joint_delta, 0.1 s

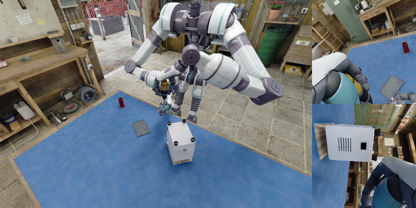R joints 45 31 -90 122 -40 -80 26, 524 30 165, 81 -39 -44, 53 81 25, 0, tips 25 50 133, 28 67 135, 9 55 84. L joints 51 46 -40 129 65 -80 11, 526 89 364, 2 -3 -100, -61 79 -4, 26, tips 22 -33 153, 33 -77 154, 8 -82 154. Torso joints 566. Base. Camera 1087 481 843, -60 -49 -64, -60 80 -5

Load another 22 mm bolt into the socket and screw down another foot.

R528506462506479532455501t500501500i501497498m500500500 L501484487523479487532485t501468489i499512496m500520492 B500500500
